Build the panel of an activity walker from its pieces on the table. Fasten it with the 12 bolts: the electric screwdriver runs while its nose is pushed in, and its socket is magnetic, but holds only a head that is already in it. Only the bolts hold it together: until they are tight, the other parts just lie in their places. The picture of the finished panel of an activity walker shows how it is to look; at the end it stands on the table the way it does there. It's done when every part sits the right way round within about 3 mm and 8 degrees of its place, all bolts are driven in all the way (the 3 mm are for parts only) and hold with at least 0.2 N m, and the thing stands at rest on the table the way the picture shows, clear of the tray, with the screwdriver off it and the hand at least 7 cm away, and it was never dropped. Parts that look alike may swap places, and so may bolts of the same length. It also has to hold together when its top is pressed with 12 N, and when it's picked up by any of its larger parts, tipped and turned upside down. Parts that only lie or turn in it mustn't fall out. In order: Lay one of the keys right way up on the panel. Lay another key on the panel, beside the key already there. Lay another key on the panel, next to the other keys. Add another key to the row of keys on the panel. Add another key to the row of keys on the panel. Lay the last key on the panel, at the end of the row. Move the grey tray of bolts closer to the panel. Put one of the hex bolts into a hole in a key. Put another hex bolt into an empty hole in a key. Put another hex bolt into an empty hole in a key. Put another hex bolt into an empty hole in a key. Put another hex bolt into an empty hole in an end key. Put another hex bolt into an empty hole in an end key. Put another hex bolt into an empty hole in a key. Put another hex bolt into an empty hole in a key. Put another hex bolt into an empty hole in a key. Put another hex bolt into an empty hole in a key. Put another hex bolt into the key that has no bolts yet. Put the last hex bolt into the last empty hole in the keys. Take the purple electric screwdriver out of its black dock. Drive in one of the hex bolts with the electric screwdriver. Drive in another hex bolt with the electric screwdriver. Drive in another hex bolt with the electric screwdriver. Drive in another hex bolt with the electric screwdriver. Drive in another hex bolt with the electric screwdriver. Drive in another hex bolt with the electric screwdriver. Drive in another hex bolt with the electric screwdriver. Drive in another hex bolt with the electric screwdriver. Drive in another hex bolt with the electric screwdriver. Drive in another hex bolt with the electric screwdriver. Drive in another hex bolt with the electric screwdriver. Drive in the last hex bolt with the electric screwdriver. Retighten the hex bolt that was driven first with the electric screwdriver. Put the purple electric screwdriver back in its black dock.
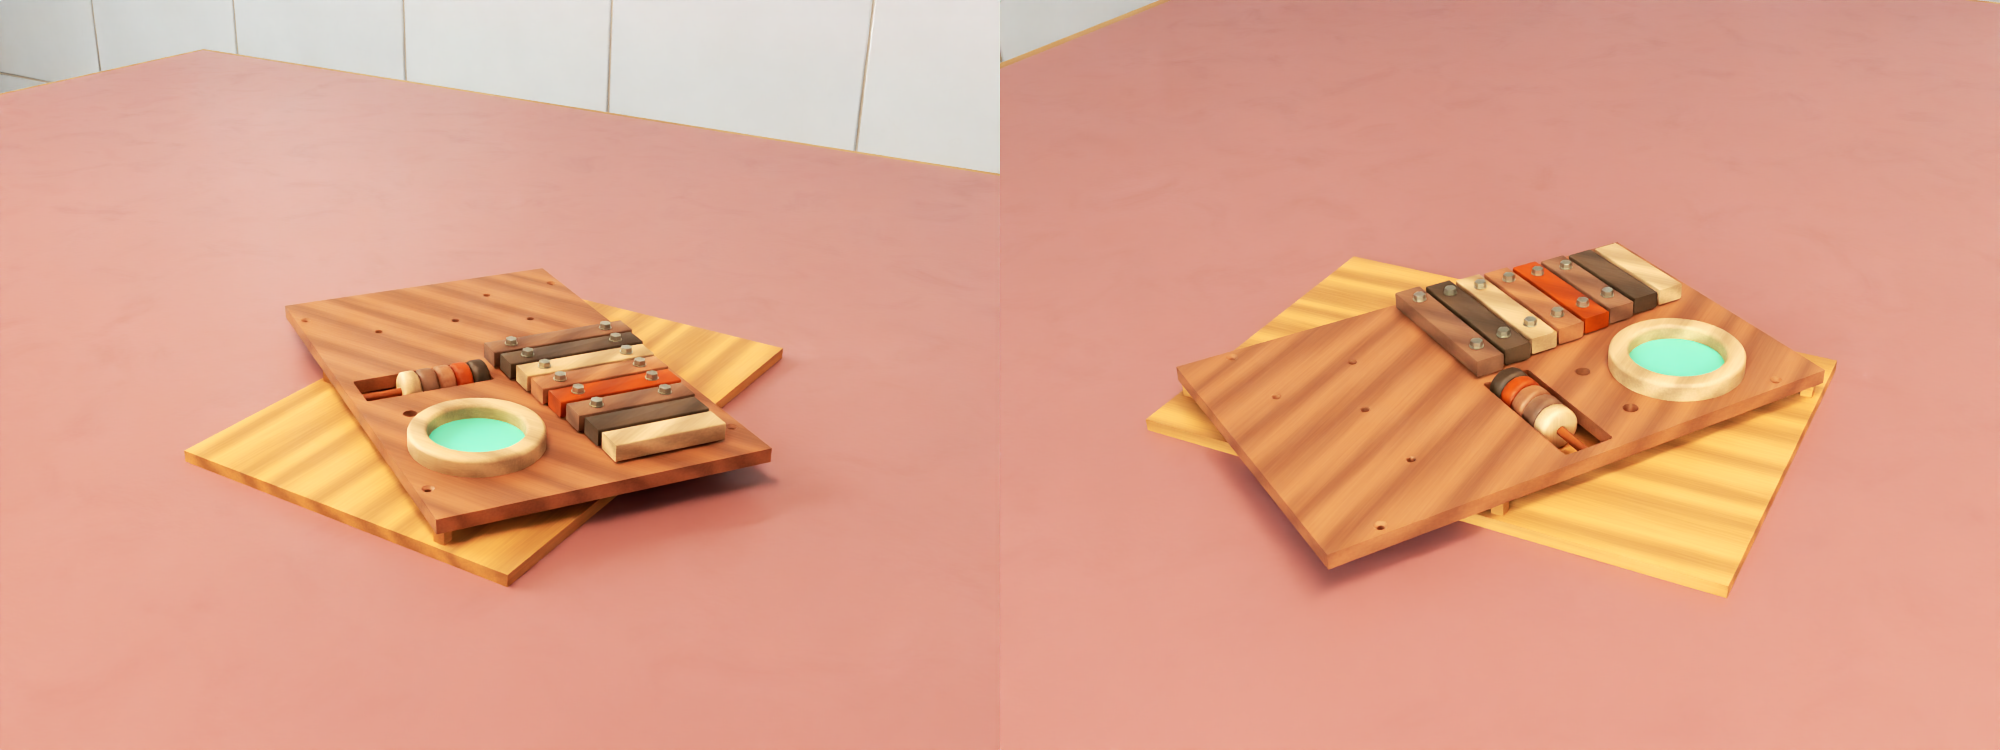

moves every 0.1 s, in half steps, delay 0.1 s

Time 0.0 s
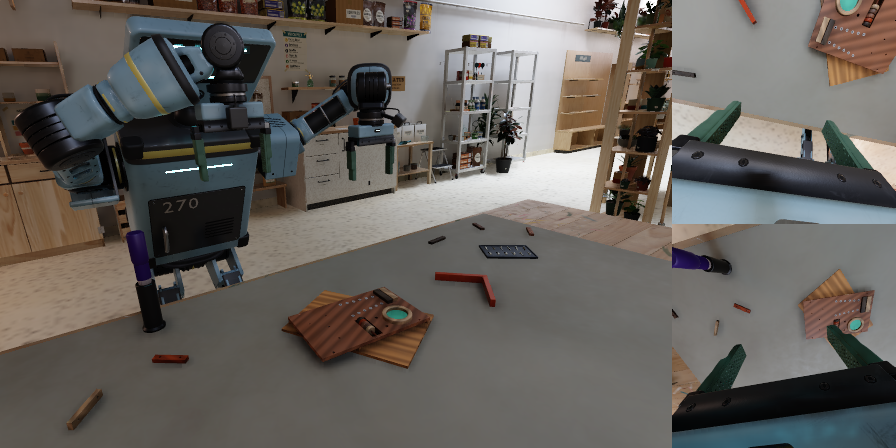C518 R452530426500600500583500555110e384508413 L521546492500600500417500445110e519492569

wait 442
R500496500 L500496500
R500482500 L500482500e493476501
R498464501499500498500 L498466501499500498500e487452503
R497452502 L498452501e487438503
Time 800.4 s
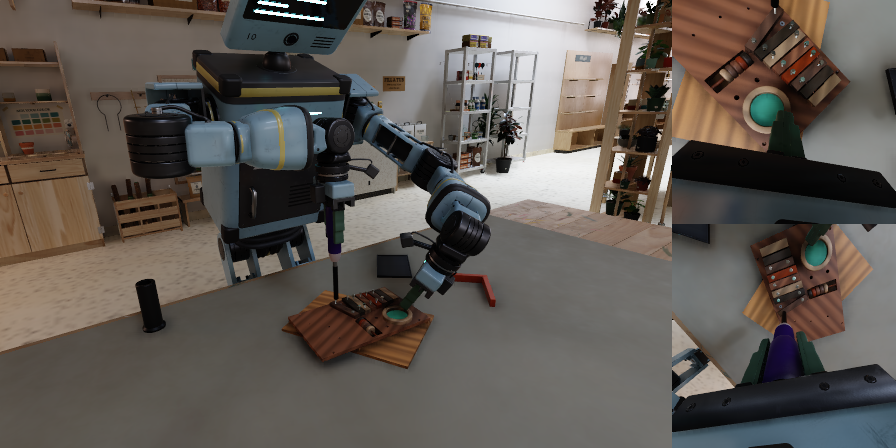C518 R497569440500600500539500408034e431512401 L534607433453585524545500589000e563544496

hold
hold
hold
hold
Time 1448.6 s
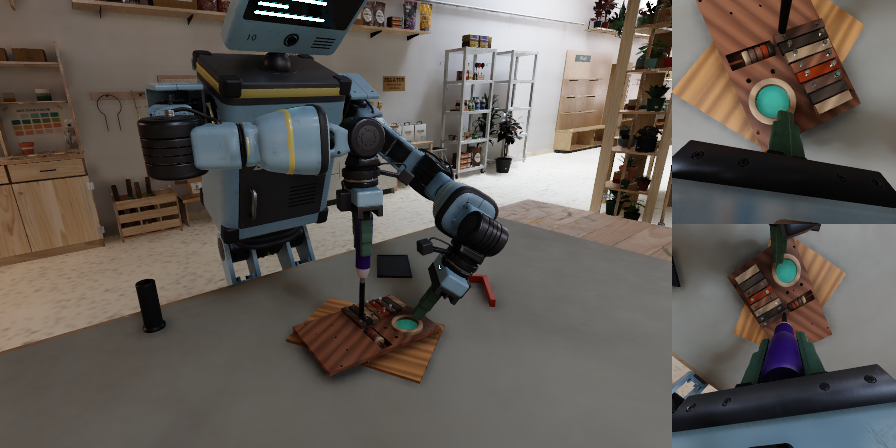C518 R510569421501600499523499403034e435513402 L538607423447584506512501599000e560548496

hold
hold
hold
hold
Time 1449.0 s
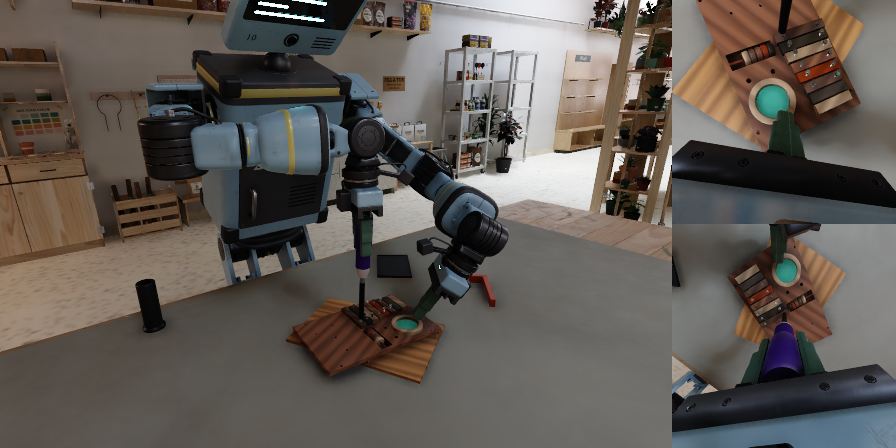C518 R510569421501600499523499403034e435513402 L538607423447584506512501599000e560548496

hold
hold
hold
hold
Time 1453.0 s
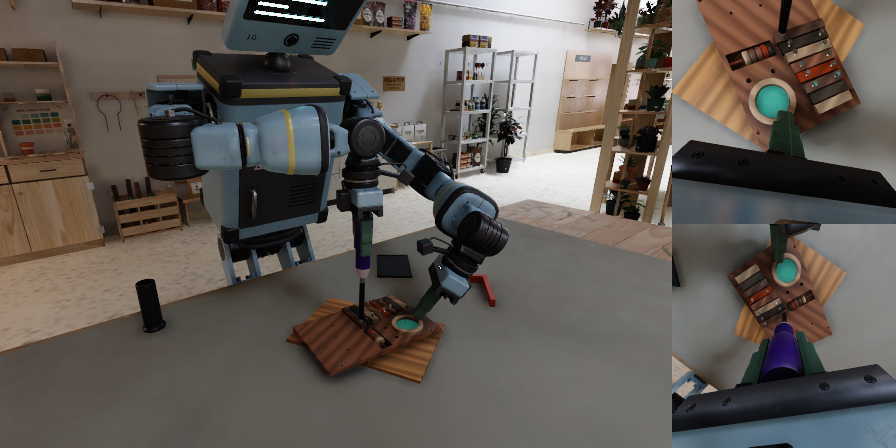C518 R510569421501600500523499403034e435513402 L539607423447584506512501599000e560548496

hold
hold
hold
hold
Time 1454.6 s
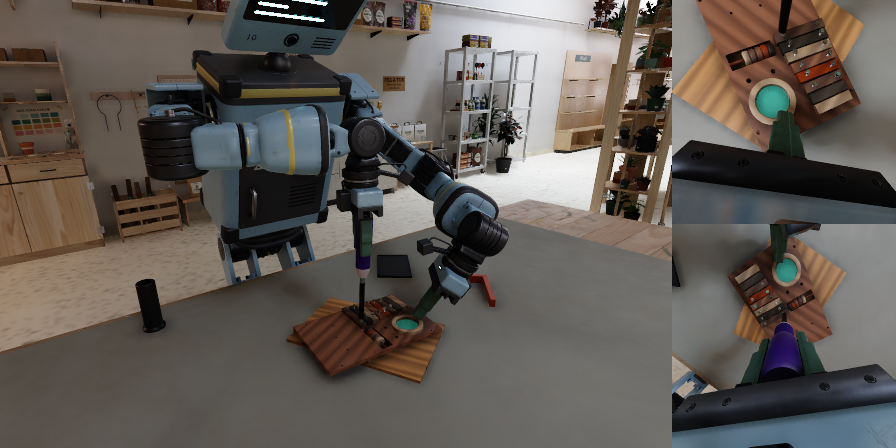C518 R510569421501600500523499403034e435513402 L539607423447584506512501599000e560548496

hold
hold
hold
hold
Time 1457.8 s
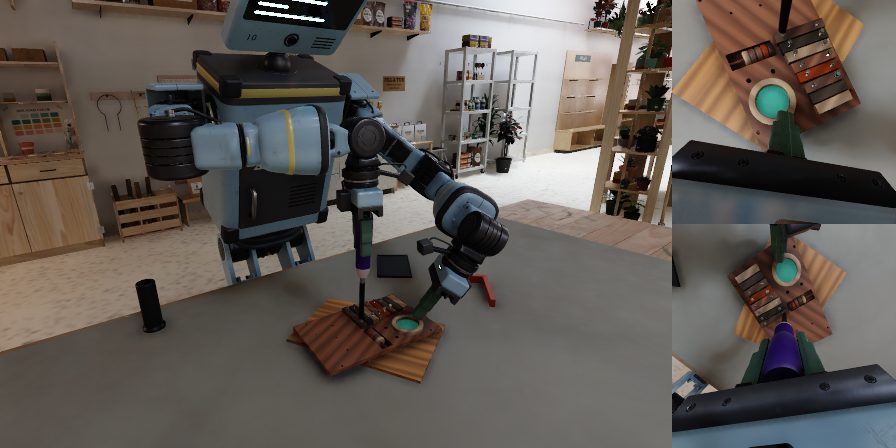C518 R510569421501600500523499403034e435513402 L539607423447584506512501599000e560548496

hold
hold
hold
hold
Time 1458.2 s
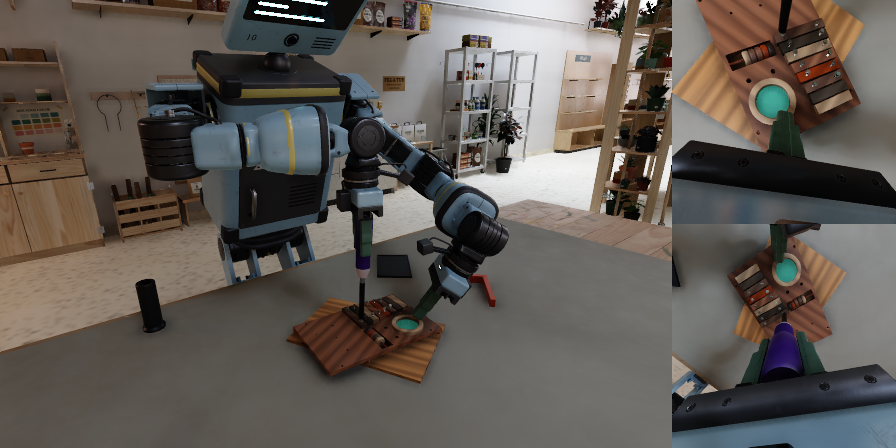C518 R510569421501600500523499403034e435513402 L539607423447584506512501599000e560548496

hold
hold
hold
hold
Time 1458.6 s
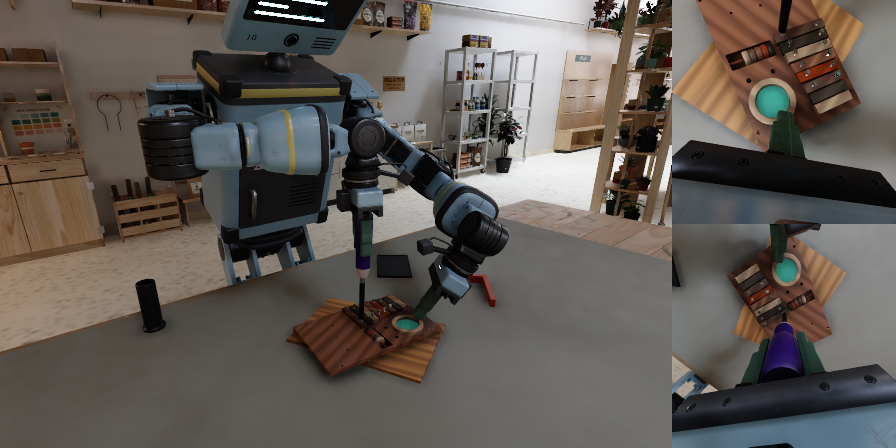C518 R510569421501600500523499403034e435513402 L539607423447584506512501599000e560548496

hold
hold
hold
hold
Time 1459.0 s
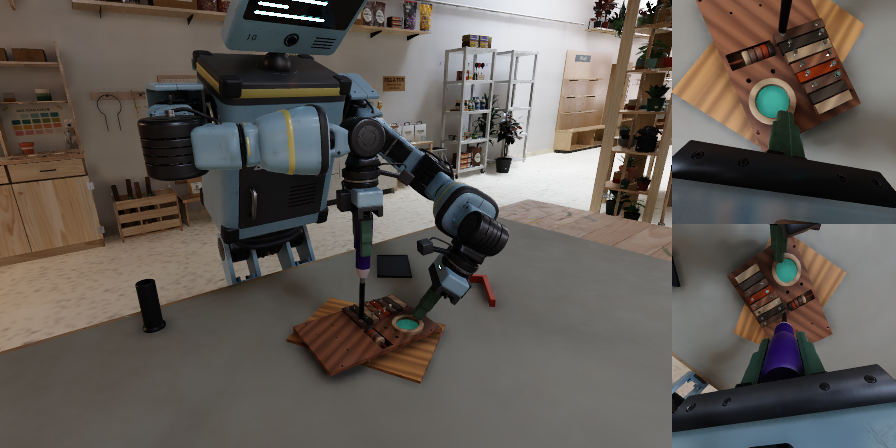C518 R510569421501600500523499403034e435513402 L539607423447584506512501599000e560548496

hold
hold
hold
hold
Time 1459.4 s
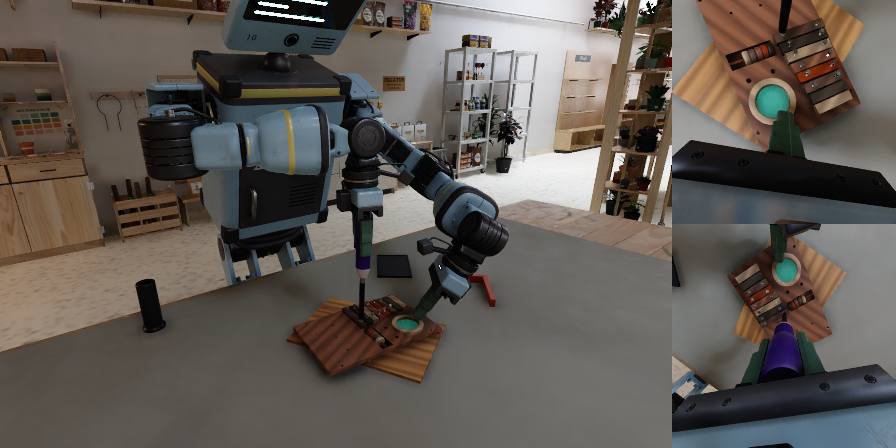C518 R510569421501600500523499403034e435513402 L539607423447584506512501599000e560548496

hold
hold
hold
hold
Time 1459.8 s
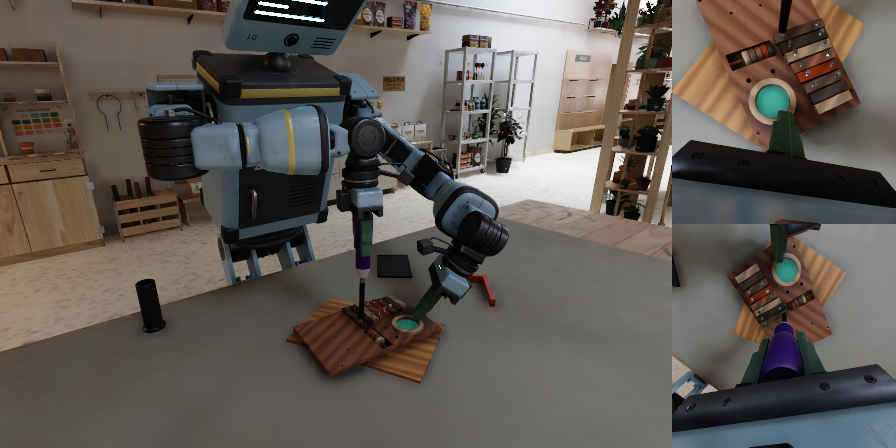C518 R510569421501600500523499403034e435513402 L539607423447584506512501599000e560548496

hold
hold
hold
hold
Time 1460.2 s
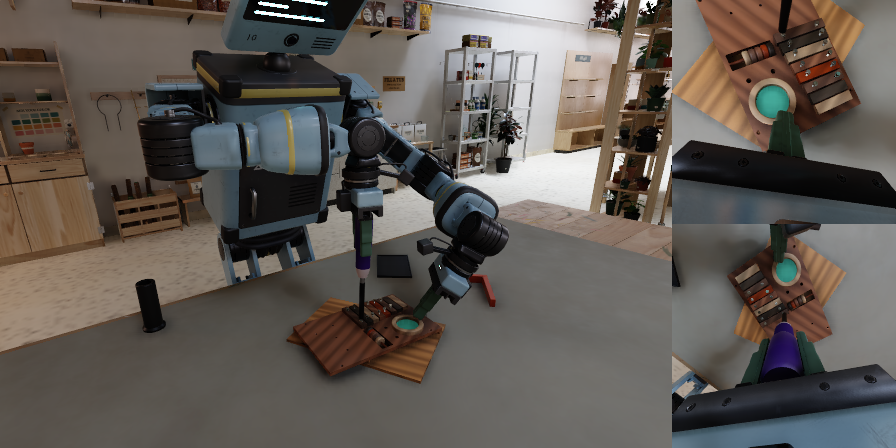C518 R510569421501600500523499403034e435513402 L539607423447584506512501599000e560548496

hold
hold
hold
hold
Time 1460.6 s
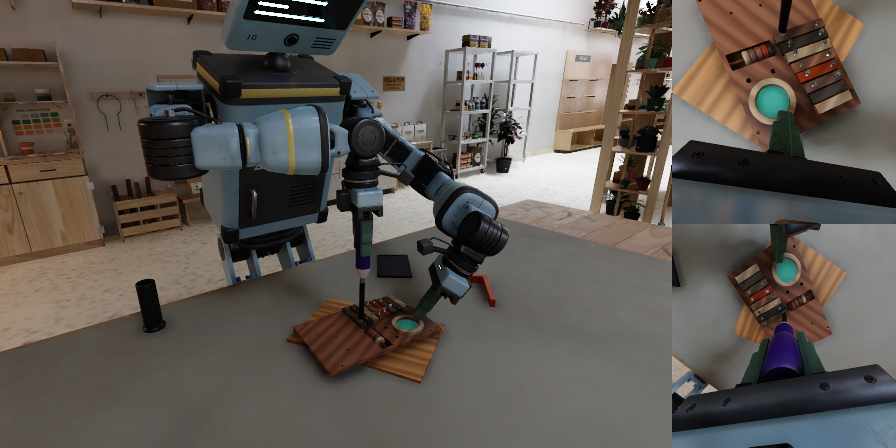C518 R510569421501600500523499403034e435513402 L539607423447584506512501599000e560548496

hold
hold
hold
hold
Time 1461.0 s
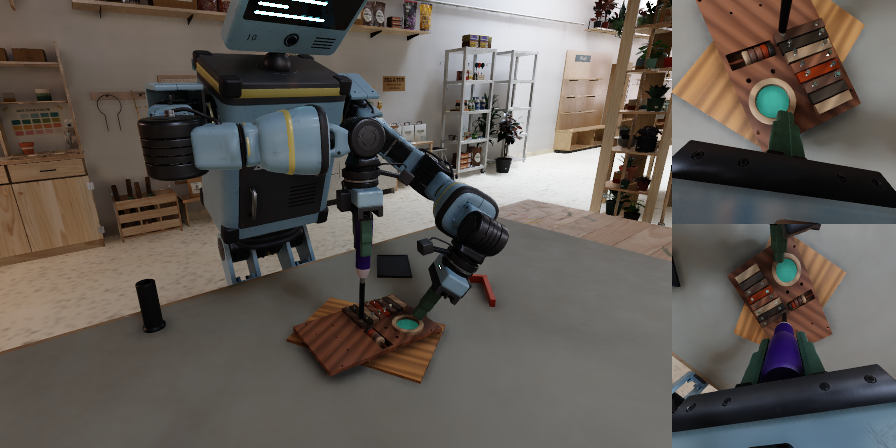C518 R510569421501600500523499403034e435513402 L539607423447584506512501599000e560548496

hold
hold
hold
hold
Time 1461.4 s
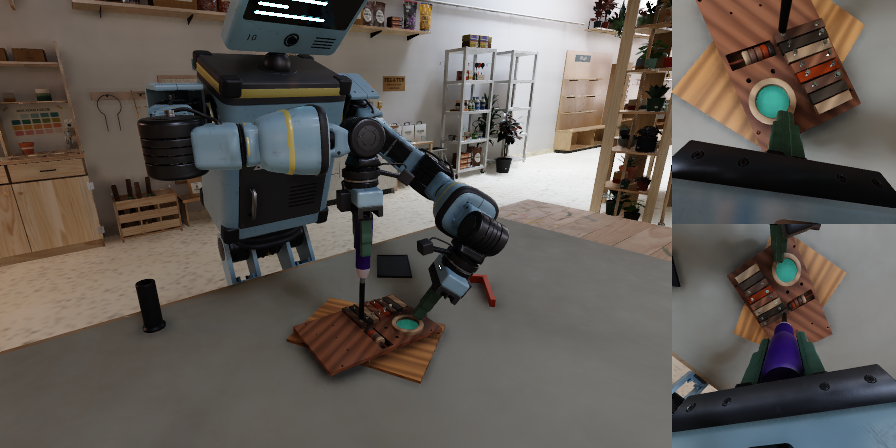C518 R510569421501600500523499403034e435513402 L539607423447584506512501599000e560548496

hold
hold
hold
hold
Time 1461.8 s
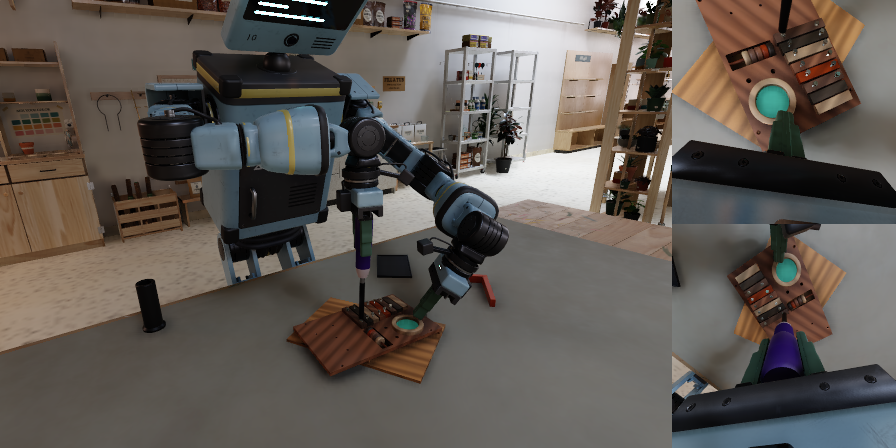C518 R510569421501600500523499403034e435513402 L539607423447584506512501599000e560548496

hold
hold
hold
hold
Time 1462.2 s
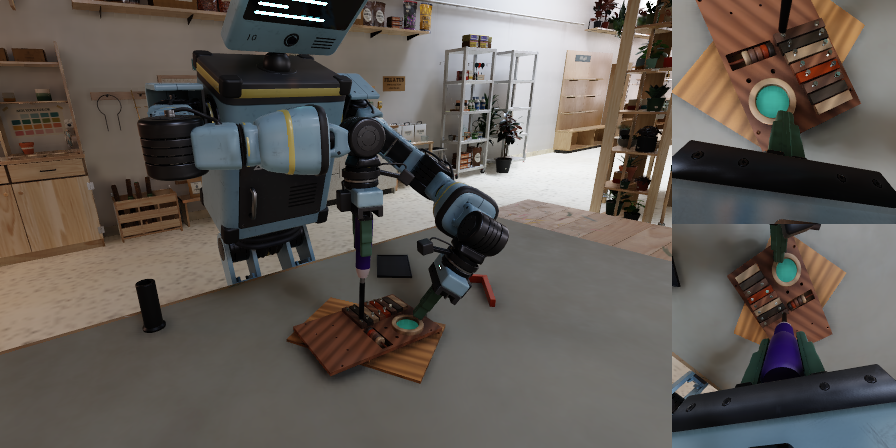C518 R510569421501600500523499403034e435513402 L539607423447584506512501599000e560548496

hold
hold
hold
hold
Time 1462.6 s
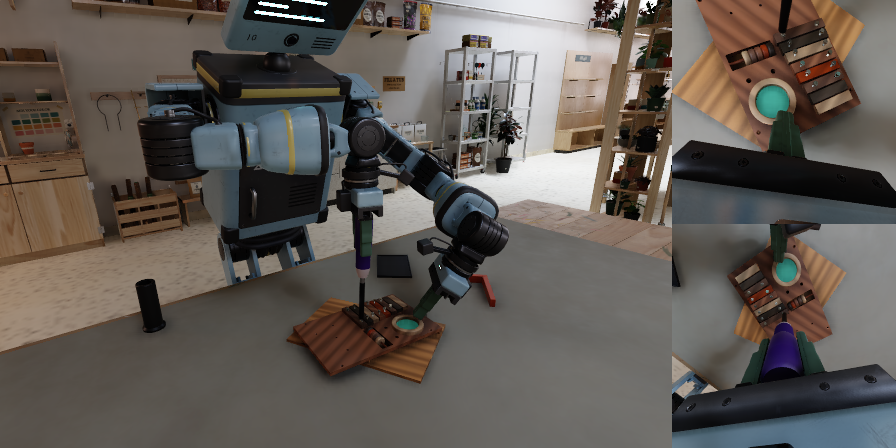C518 R510569421501600500523499403034e435513402 L539607423447584506512501599000e560548496

hold
hold
hold
hold
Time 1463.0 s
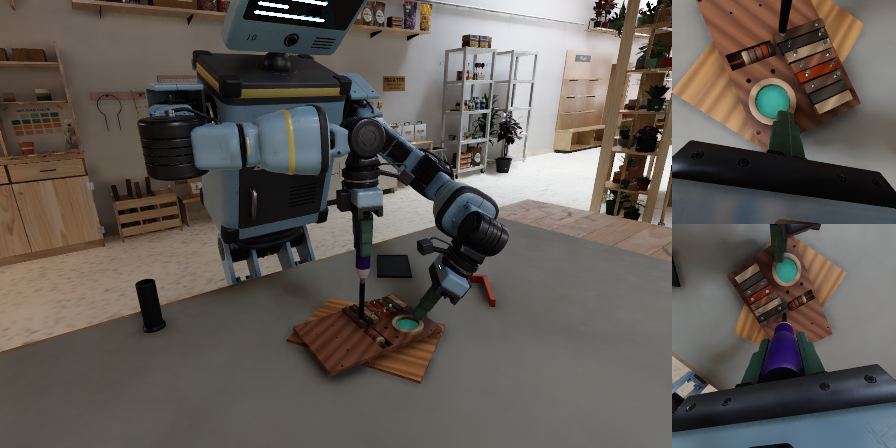C518 R510569421501600500523499403034e435513402 L539607423447584506512501599000e560548496

hold
hold
hold
hold
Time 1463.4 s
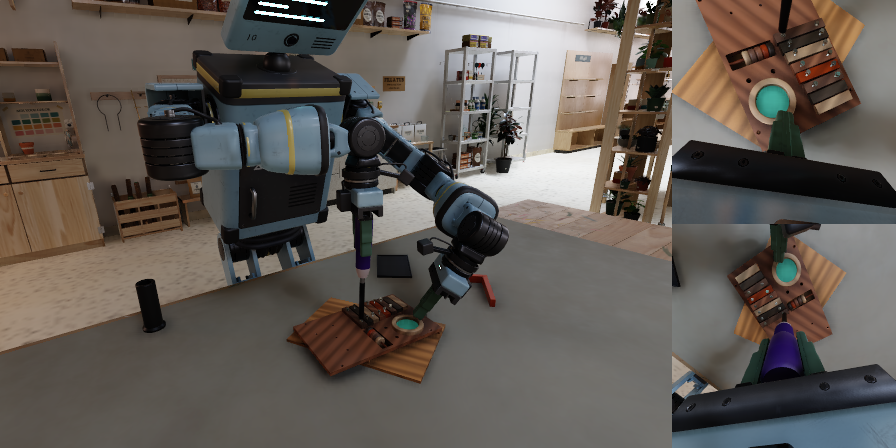C518 R510569421501600500523499403034e435513402 L539607423447584506512501599000e560548496

hold
hold
hold
hold
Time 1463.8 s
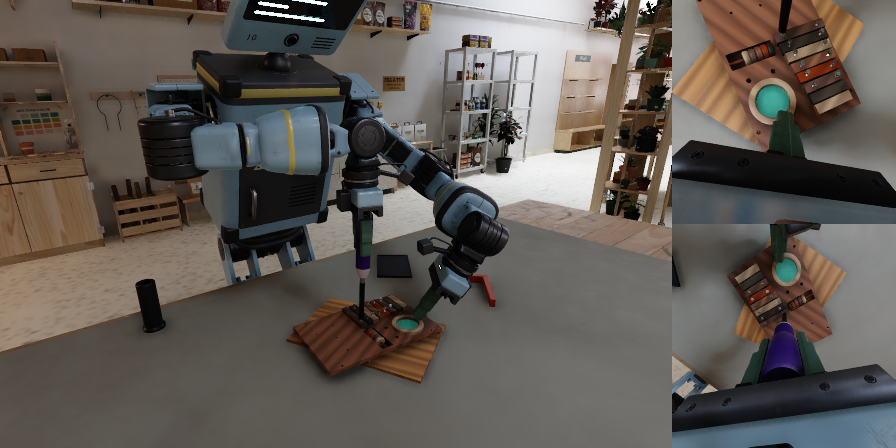C518 R510569421501600500523499403034e435513402 L539607423447584506512501599000e560548496

hold
hold
hold
hold
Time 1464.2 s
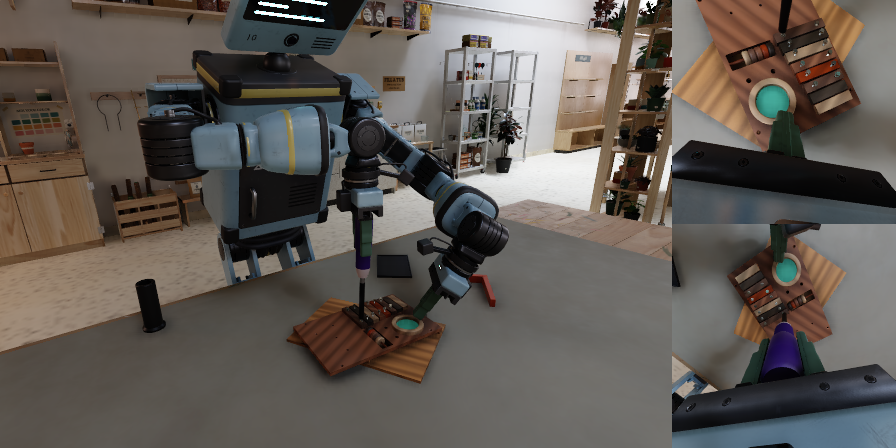C518 R510569421501600500523499403034e435513402 L539607423447584506512501599000e560548496

hold
hold
hold
hold
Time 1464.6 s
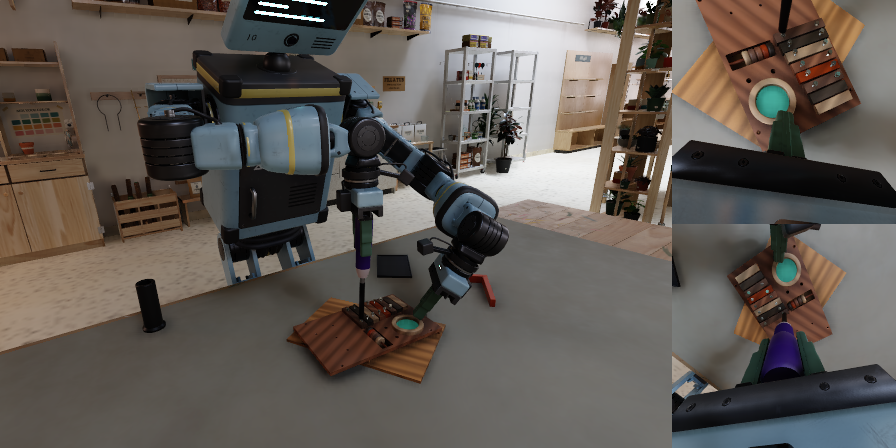C518 R510569421501600500523499403034e435513402 L539607423447584506512501599000e560548496

hold
hold
hold
hold
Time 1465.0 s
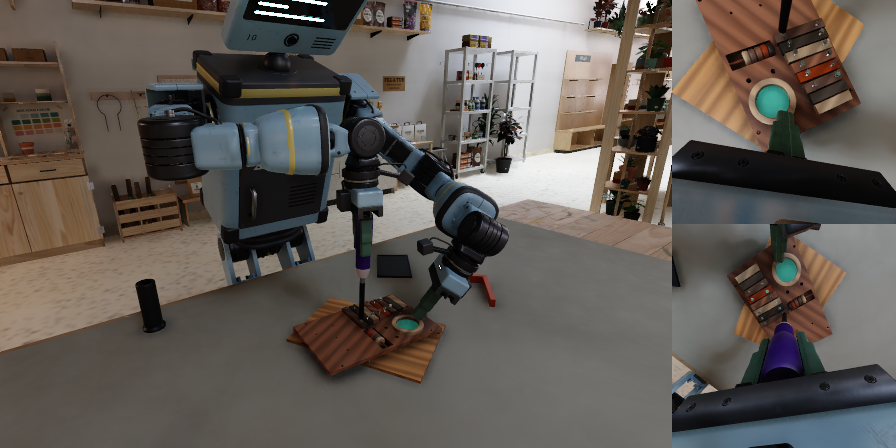C518 R510569421501600500523499403034e435513402 L539607423447584506512501599000e560548496

hold
hold
hold
hold
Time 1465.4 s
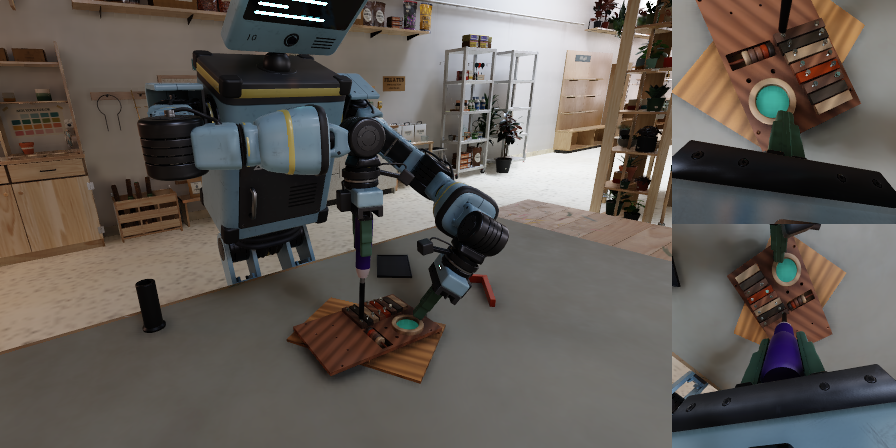C518 R510569421501600500523499403034e435513402 L539607423447584506512501599000e560548496

hold
hold
hold
hold
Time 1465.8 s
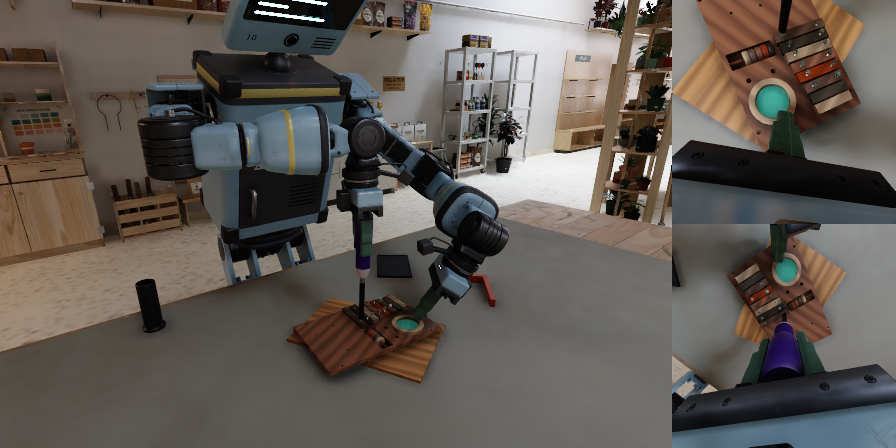C518 R510569421501600500523499403034e435513402 L539607423447584506512501599000e560548496

hold
hold
hold
hold
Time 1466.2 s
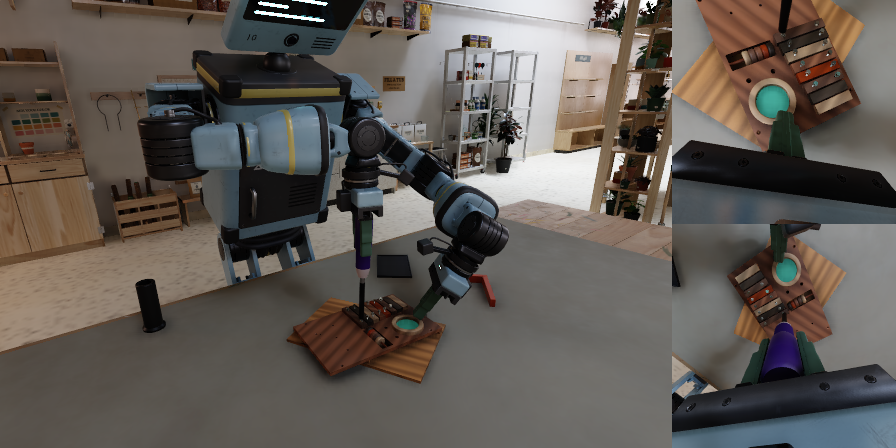C518 R510569421501600500523499403034e435513402 L539607423447584506512501599000e560548496

hold
hold
hold
hold
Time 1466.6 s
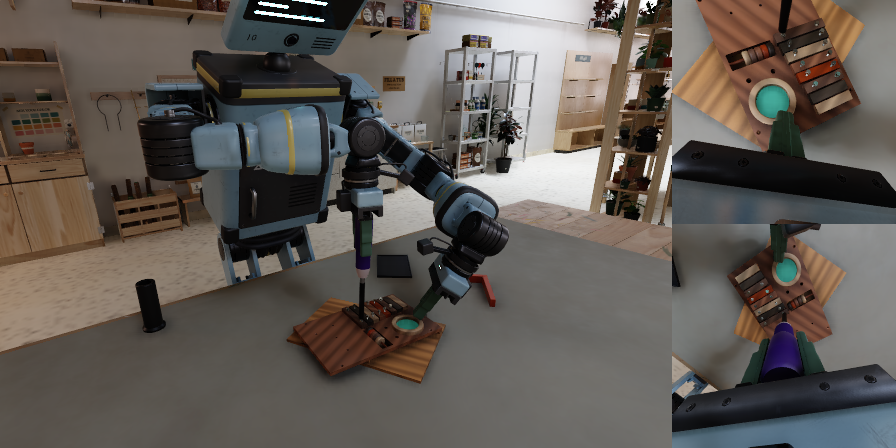C518 R510569421501600500523499403034e435513402 L539607423447584506512501599000e560548496

hold
hold
hold
hold
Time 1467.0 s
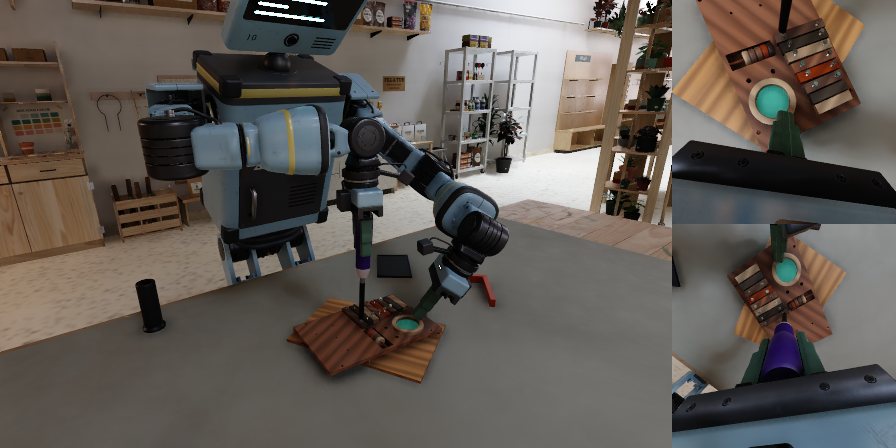C518 R510569421501600500523499403034e435513402 L539607423447584506512501599000e560548496

hold
hold
hold
hold
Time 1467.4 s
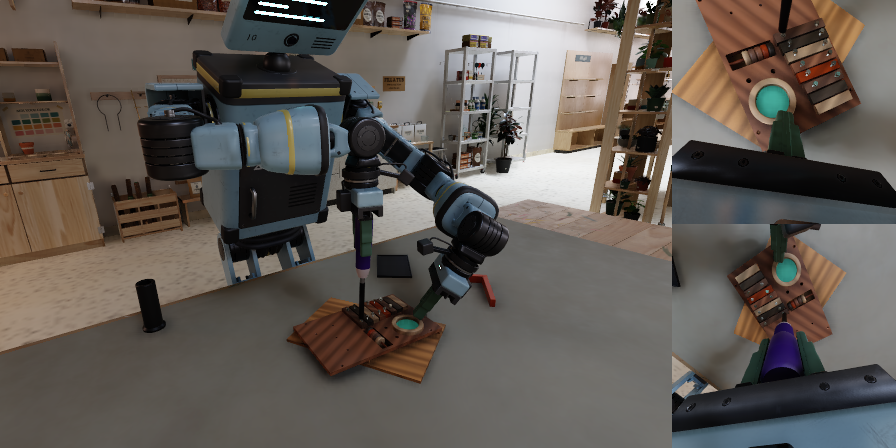C518 R510569421501600500523499403034e435513402 L539607423447584506512501599000e560548496

hold
hold
hold
hold
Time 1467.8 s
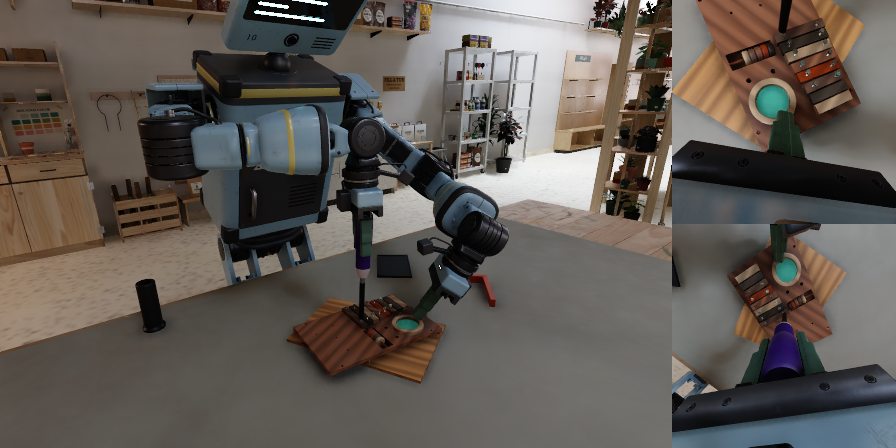C518 R510569421501600500523499403034e435513402 L539607423447584506512501599000e560548496

hold
hold
hold
hold
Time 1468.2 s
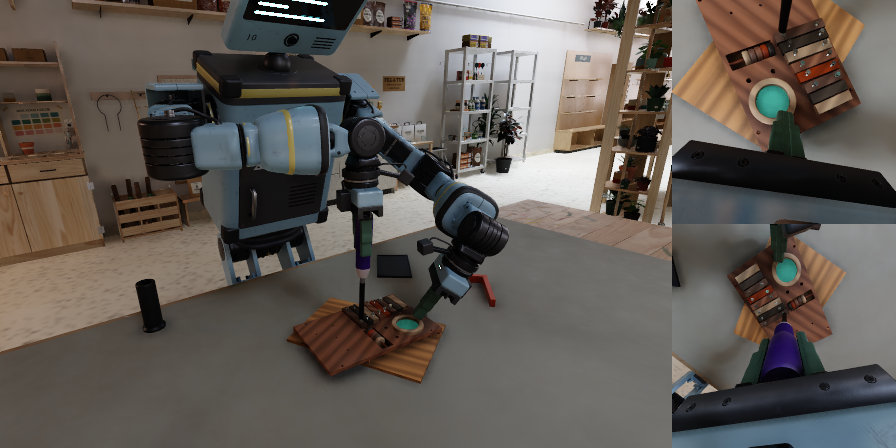C518 R510569421501600500523499403034e435513402 L539607423447584506512501599000e560548496

hold
hold
hold
hold
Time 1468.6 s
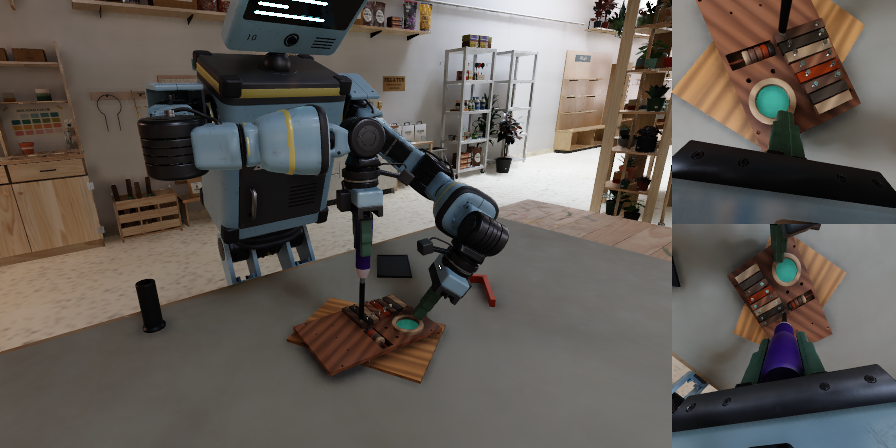C518 R510569421501600500523499403034e435513402 L539607423447584506512501599000e560548496

hold
hold
hold
hold
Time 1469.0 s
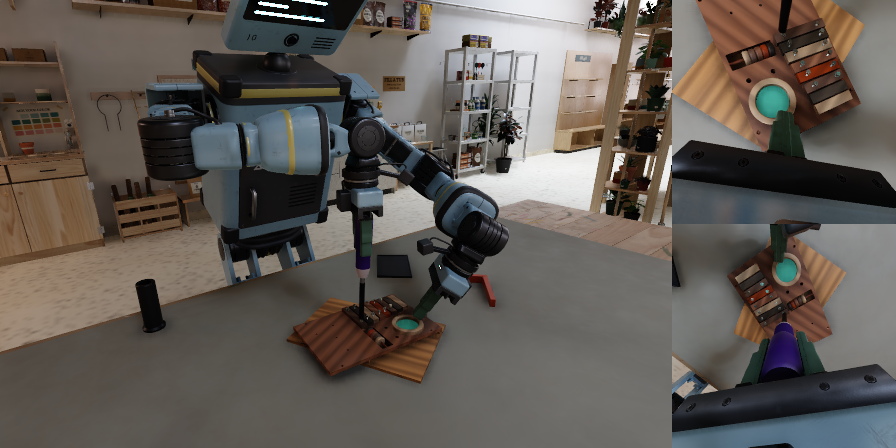C518 R510569421501600500523499403034e435513402 L539607423447584506512501599000e560548496

hold
hold
hold
hold
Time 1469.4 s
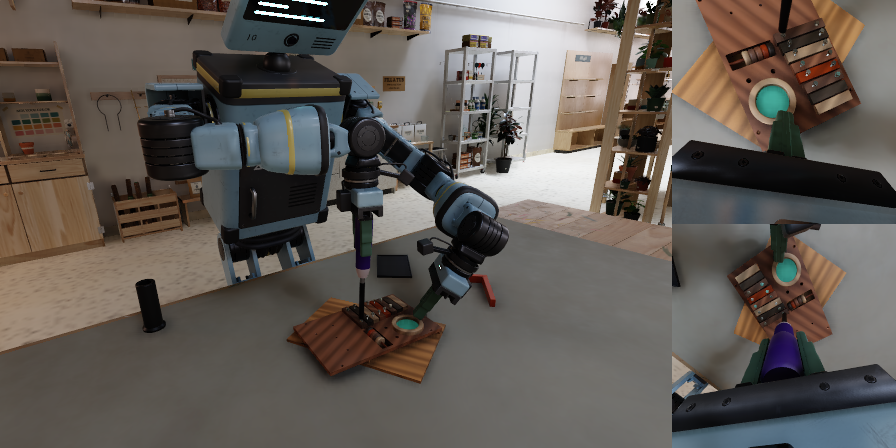C518 R510569421501600500523499403034e435513402 L539607423447584506512501599000e560548496

hold
hold
hold
hold
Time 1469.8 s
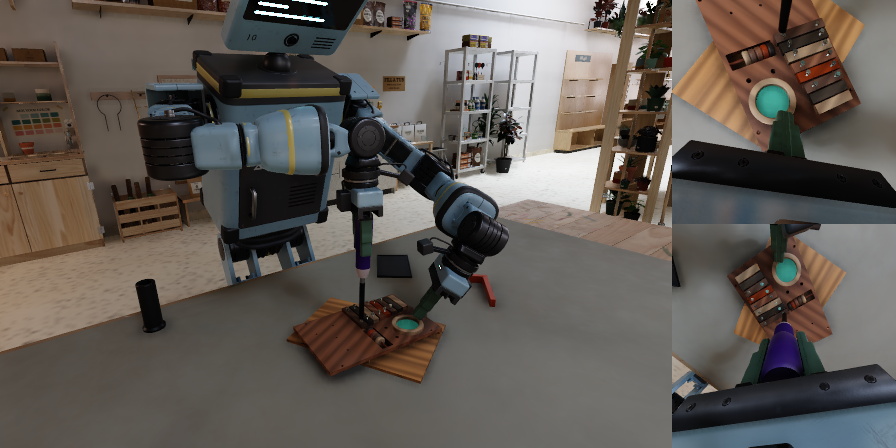C518 R510569421501600500523499403034e435513402 L539607423447584506512501599000e560548496

hold
hold
hold
hold
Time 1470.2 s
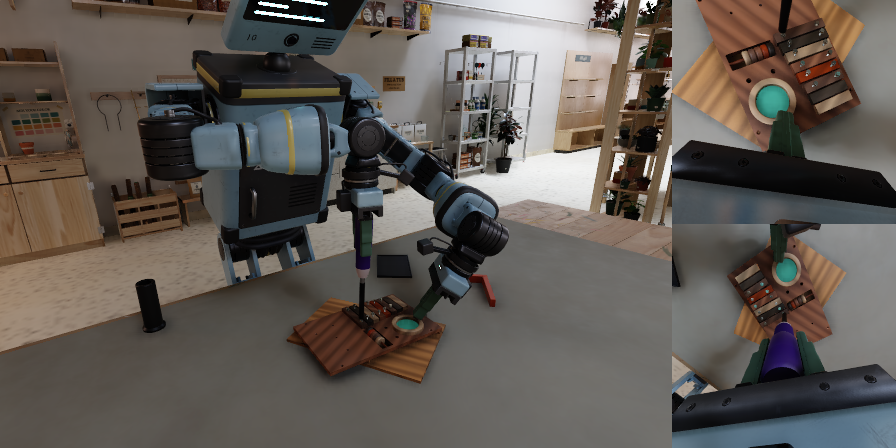C518 R510569421501600500523499403034e435513402 L539607423447584506512501599000e560548496

hold
hold
hold
hold
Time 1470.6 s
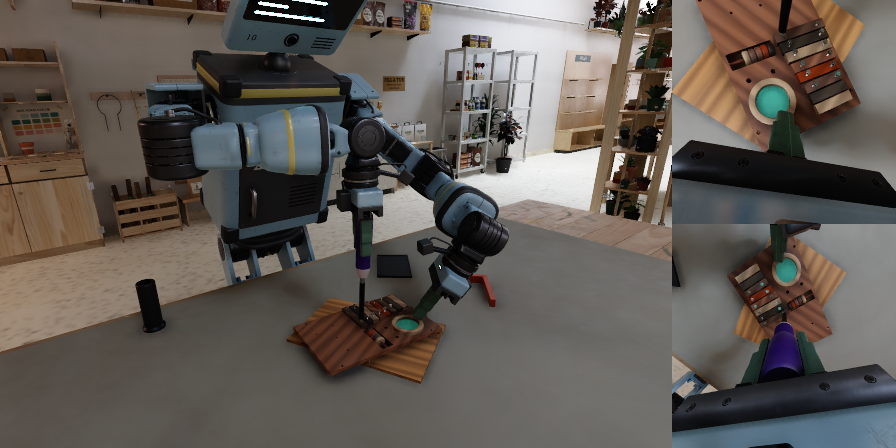C518 R510569421501600500523499403034e435513402 L539607423447584506512501599000e560548496

hold
hold
hold
hold
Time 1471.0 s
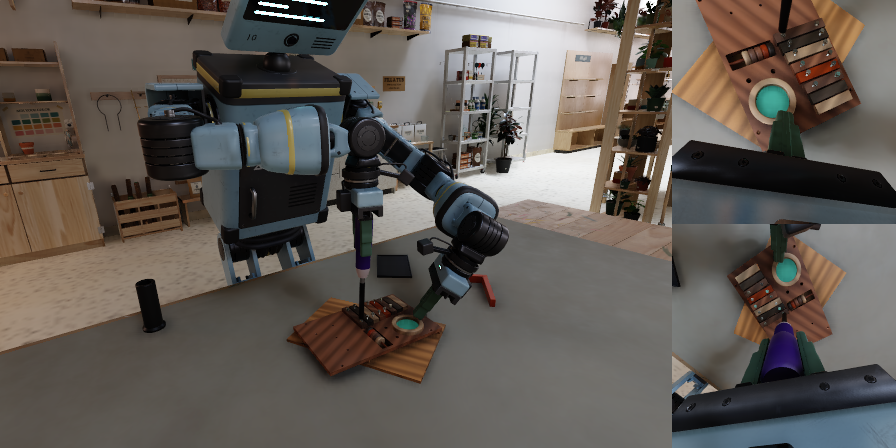C518 R510569421501600500523499403034e435513402 L539607423447584506512501599000e560548496

hold
hold
hold
hold
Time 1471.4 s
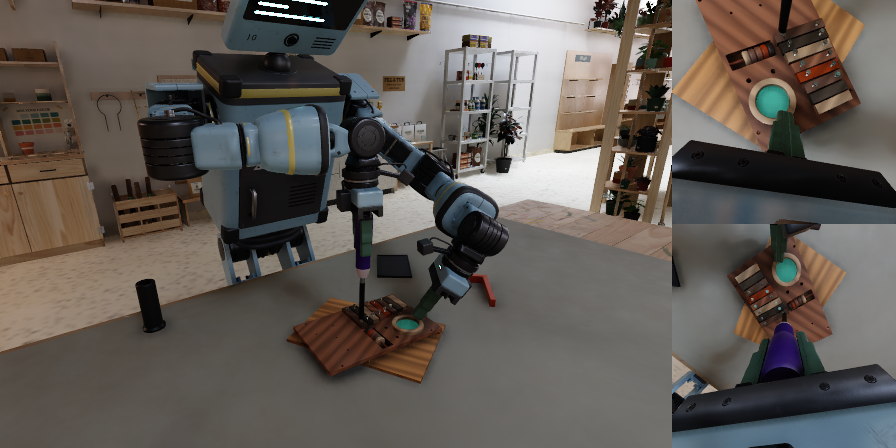C518 R510569421501600500523499403034e435513402 L539607423447584506512501599000e560548496

hold
hold
hold
hold
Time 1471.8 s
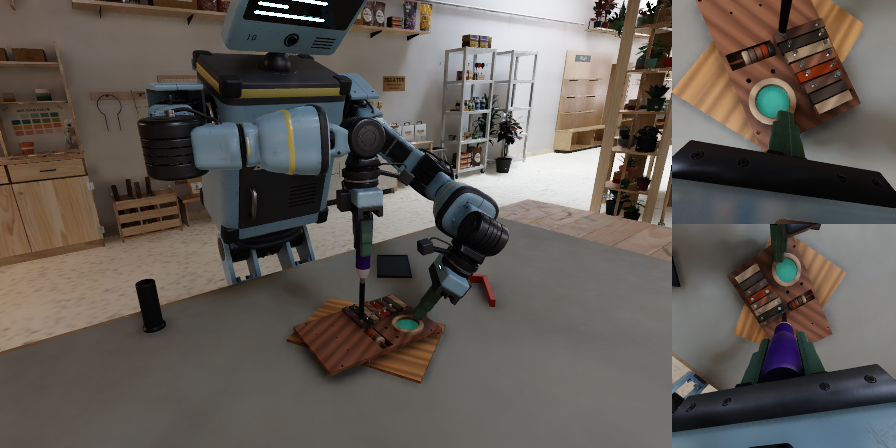C518 R510569421501600500523499403034e435513402 L539607423447584506512501599000e560548496

hold
hold
hold
hold
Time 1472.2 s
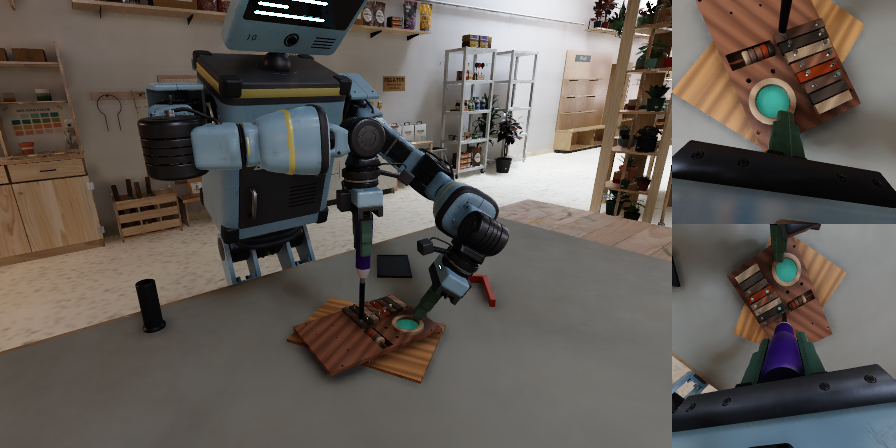C518 R510569421501600500523499403034e435513402 L539607423447584506512501599000e560548496

hold
hold
hold
hold
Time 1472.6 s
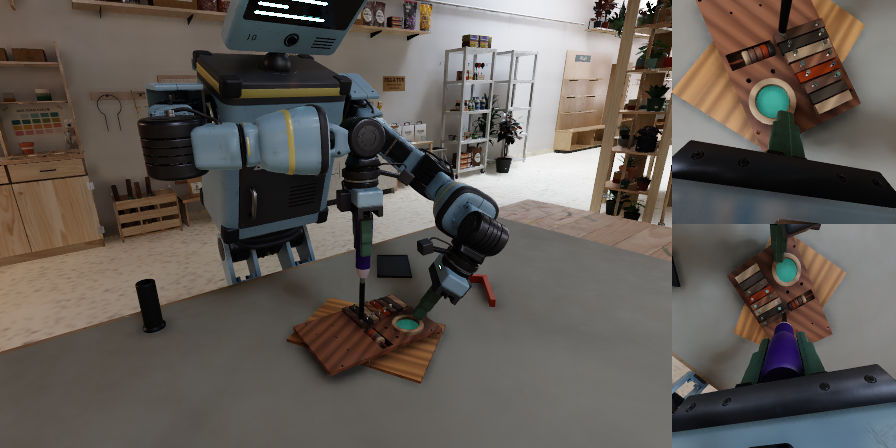C518 R510569421501600500523499403034e435513402 L539607423447584506512501599000e560548496

hold
hold
hold
R500498500500498500500
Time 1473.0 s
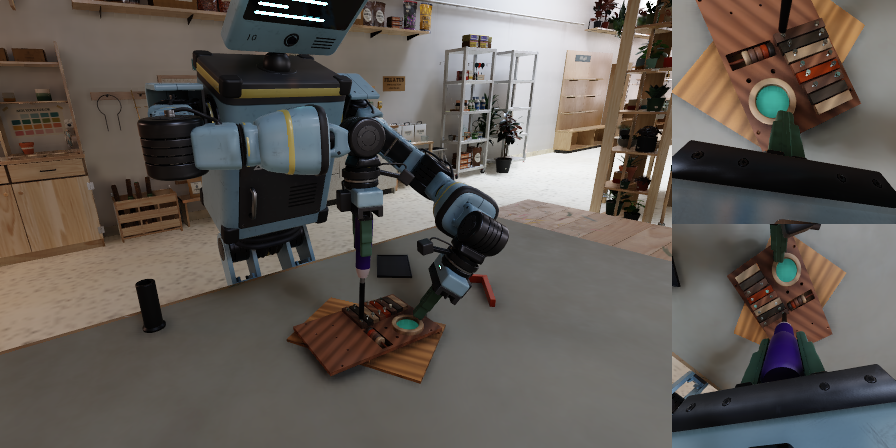C518 R510569421501600500523499403034e435513402 L539607423447584506512501599000e560548496

R497500505500494500500
R493500513500490500500
R487500523500482500500
R482500532500476500500
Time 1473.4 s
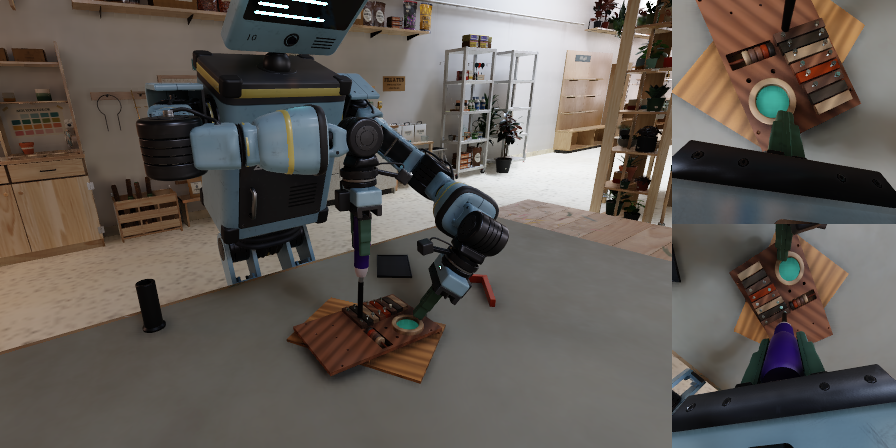C518 R509569423501600499529499404034e434513402 L539607423447584506512501599000e560548496

R479500535501474502500
R481500531501476502500
R486500521500482500500
R493500513500488500500
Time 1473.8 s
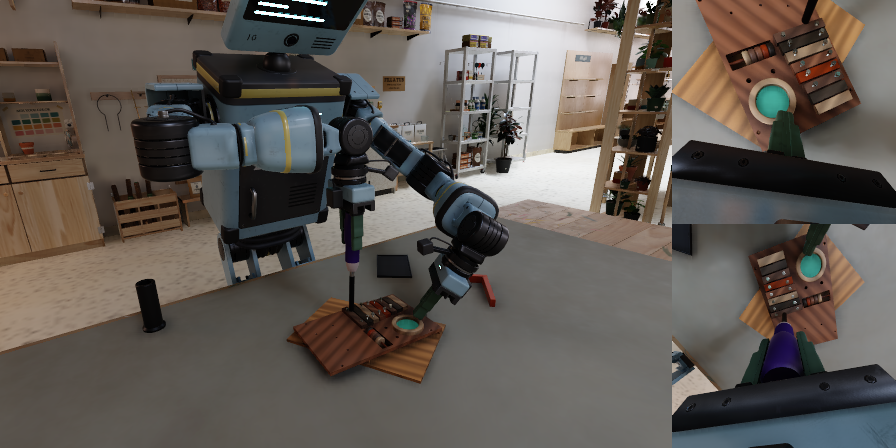C518 R505569430501600500546499411034e433514401 L539607423447584506512501599000e560548496

hold
hold
hold
hold
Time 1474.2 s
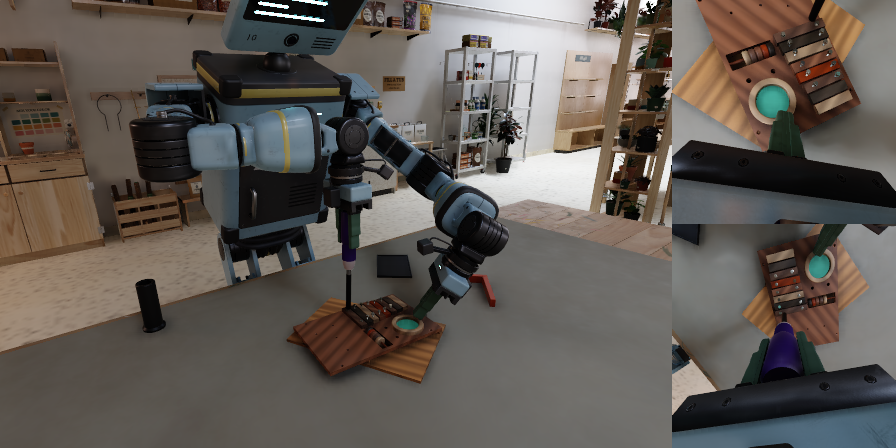C518 R504569431501600500549499413034e433514401 L539607423447584506512501599000e560548496

hold
hold
hold
hold
